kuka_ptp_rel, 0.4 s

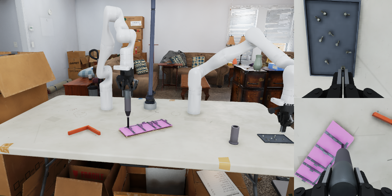R joints 45 23 15 92 -6 66 -43, 430 -78 232, -1 -1 -100, -26 -97 1, 37. L joints -68 54 -30 76 28 57 117, 406 785 58, 0 -1 -100, -99 -12 0, 2. Camera 1583 190 542, -95 -13 -28, -13 99 0

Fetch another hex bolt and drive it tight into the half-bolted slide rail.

R: GRIP(0.0)
L: PTP_REL {A1 2.45, A2 -4.70, A3 3.66, A4 6.19, A5 -7.60, A6 -2.24, A7 -20.56}
L: GRIP(0.0)
